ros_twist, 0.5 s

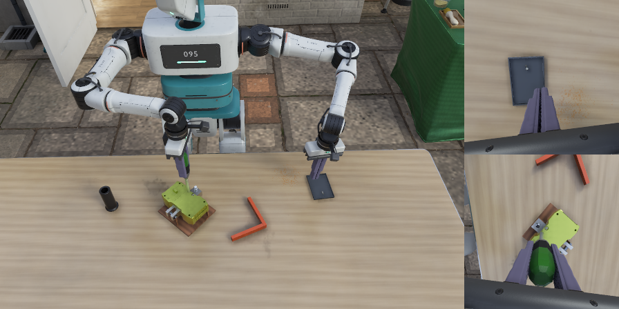R 472 -24 203, 1 0 -100, 99 -17 0, 32. L 395 437 62, 0 -10 -100, 23 -97 10, 2. Base. Camera 1278 155 1173, -67 -2 -75, 1 100 -3

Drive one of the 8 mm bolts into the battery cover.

right_twist: {linear: {x: 0.000, y: 0.002, z: 0.049}, angular: {x: 0.00, y: 0.00, z: 0.00}}
right_gripper: {position: 0.000}
left_twist: {linear: {x: 0.020, y: -0.238, z: 0.034}, angular: {x: -0.76, y: 0.25, z: 0.85}}
left_gripper: {position: 0.000}
cmd_vel: {linear: {x: 0.000, y: 0.000}, angular: {z: 0.000}}
